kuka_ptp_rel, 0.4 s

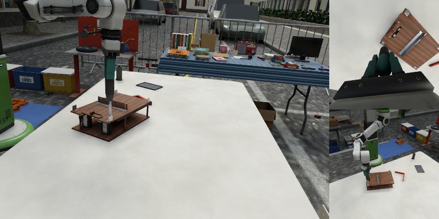R joints 78 70 -73 63 -117 97 134, 754 -417 1019, -4 -2 -100, -45 89 0, 32. Torso joints 544. Base. Camera 1051 -1332 1266, -9 93 -36, 99 13 7

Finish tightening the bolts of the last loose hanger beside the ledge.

PTP_REL {A1 0.04, A2 0.28, A3 0.14, A4 0.18, A5 0.19, A6 0.34, A7 0.09}
GRIP(0.0)
